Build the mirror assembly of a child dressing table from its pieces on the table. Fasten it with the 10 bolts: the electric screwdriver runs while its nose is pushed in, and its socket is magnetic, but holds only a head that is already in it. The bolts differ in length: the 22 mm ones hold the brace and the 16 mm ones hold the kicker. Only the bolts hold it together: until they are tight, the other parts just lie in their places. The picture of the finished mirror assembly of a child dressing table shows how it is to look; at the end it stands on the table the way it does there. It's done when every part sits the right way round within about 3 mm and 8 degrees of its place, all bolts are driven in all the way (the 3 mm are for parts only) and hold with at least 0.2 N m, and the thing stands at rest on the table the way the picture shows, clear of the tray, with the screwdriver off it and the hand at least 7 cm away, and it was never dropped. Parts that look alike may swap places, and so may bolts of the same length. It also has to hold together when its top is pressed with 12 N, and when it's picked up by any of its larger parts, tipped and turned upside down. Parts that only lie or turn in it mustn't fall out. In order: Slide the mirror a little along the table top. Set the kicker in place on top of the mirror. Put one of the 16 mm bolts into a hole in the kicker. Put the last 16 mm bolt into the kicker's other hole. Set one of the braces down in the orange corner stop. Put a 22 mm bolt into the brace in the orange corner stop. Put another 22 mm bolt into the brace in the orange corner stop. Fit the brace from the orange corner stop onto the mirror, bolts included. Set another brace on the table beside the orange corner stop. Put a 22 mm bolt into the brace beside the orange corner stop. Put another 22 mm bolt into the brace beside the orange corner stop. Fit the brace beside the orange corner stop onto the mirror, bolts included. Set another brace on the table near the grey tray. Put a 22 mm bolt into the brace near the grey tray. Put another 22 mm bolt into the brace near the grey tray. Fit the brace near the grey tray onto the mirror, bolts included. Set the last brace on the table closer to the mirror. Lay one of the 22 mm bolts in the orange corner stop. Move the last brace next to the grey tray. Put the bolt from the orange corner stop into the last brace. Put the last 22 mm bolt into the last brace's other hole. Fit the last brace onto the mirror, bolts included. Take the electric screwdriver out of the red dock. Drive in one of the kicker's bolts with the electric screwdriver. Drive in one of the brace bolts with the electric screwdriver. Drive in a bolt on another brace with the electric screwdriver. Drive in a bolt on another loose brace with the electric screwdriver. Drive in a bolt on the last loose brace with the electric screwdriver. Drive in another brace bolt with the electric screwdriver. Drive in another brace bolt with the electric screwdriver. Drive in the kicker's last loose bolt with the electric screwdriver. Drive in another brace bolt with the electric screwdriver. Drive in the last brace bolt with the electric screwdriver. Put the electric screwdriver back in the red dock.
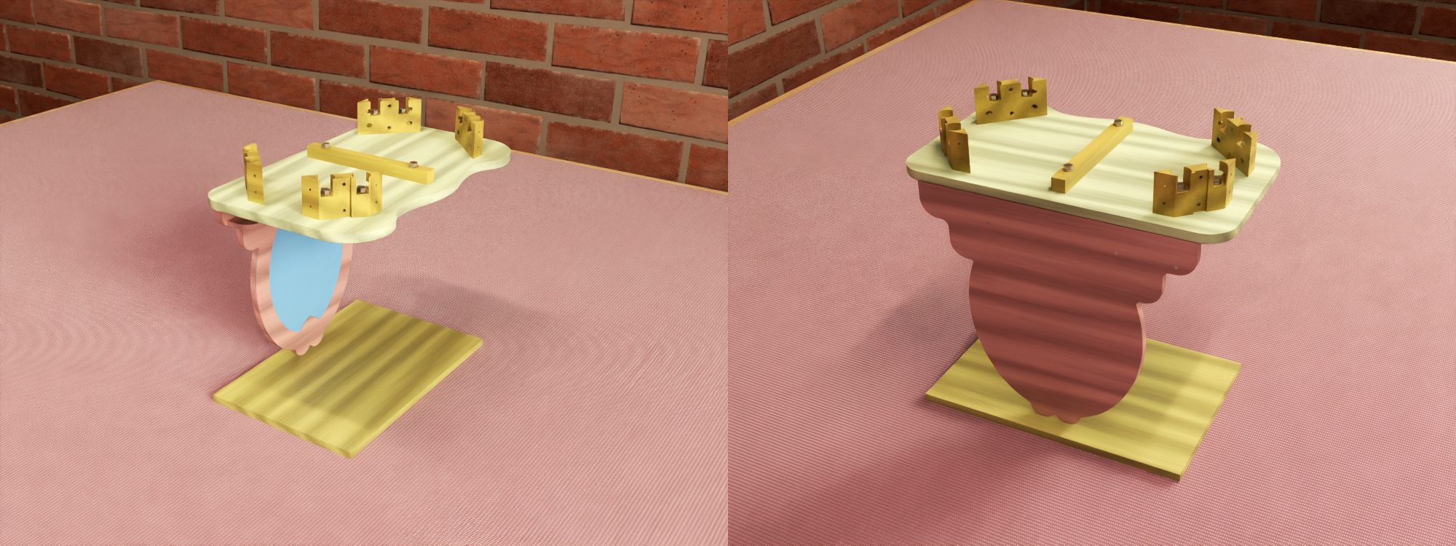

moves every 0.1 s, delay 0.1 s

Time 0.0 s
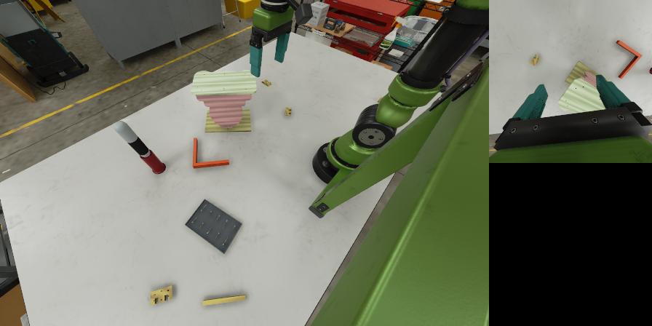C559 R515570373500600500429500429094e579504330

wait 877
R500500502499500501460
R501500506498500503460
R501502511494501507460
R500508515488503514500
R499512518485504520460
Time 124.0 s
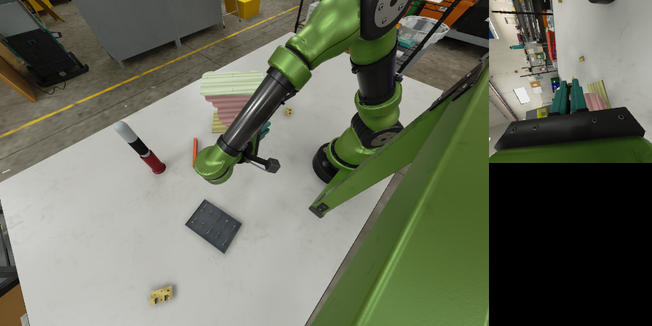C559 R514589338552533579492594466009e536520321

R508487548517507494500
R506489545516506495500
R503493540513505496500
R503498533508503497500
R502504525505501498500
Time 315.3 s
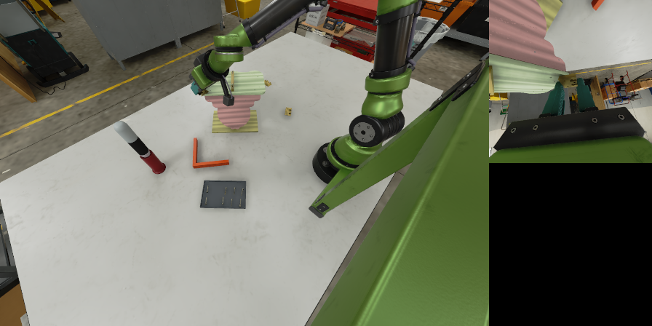C559 R460588375447572545435500424027e560513357

hold
hold
hold
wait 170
R500496500
R500491500500500500484
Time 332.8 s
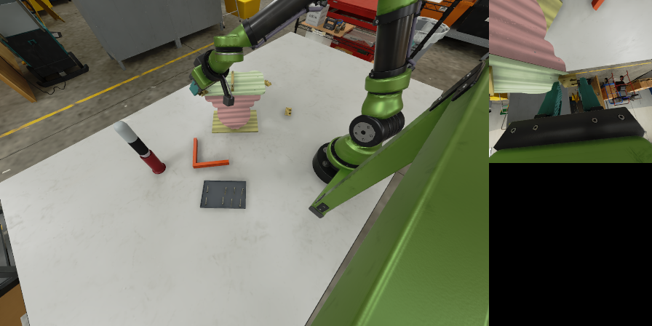C559 R460588375447572545435500424037e560513357

R499488499503500497500
R498489498508500493500
R497494496513500489500
R496500495518500485500
R495503494521499483500
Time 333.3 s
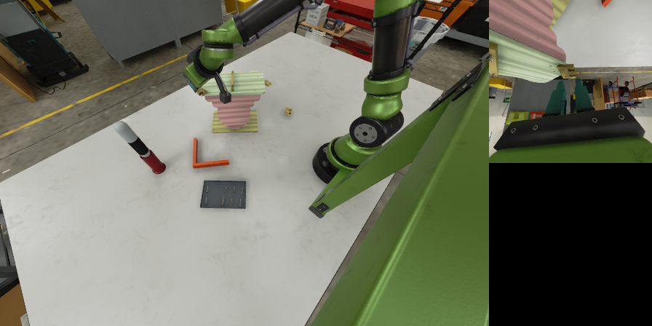C559 R459583374456571556436519426021e557513354

R494503494522499482500
R495503494522500481500
R496504494522500481500
R496505494522500482500
R495504495522500482500
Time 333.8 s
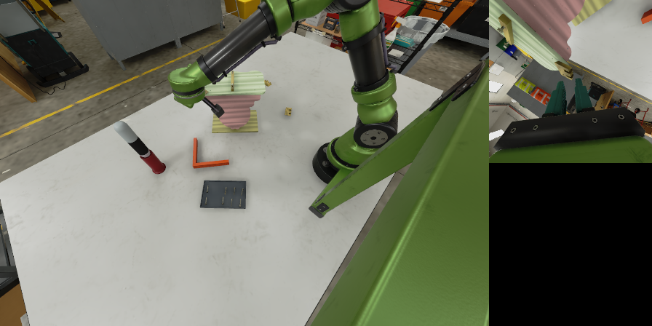C559 R456585371477554581452566443021e539520345

R495504494522500482500
R496504494522500482500
R495504494522500482500
R495505494521500482500e478525476
R496505494519499483500
